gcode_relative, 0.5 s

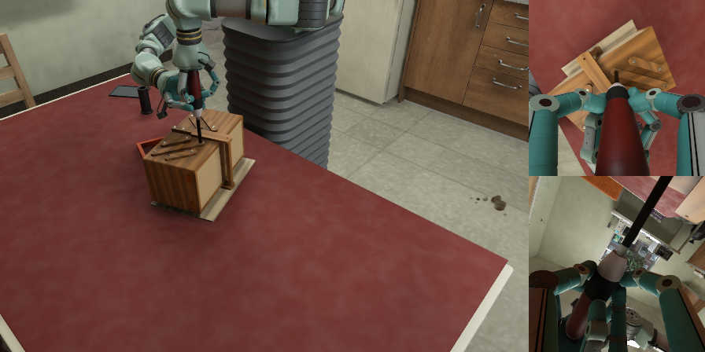R 562 184 295, 1 100 -10, -100 1 0, 21, tips 0 -35 147, 9 6 141, -7 7 141. L 575 185 313, 3 2 -100, 94 33 4, 26, tips 0 22 131, 18 -10 131, -18 -9 131. Base. Camera 1199 1000 835, -58 -54 -61, -67 74 -1

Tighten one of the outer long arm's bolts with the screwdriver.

T1 G91 G1 X0.0 Y0.0 Z0.0 A0.0 B0.0 C0.0 S5.7
T1 M100 (index) 1.0 -0.2 0.0
T1 M100 (middle) -2.3 -0.4 1.1
T2 G91 G1 X0.0 Y0.0 Z0.0 A0.0 B0.0 C0.0 S11.2
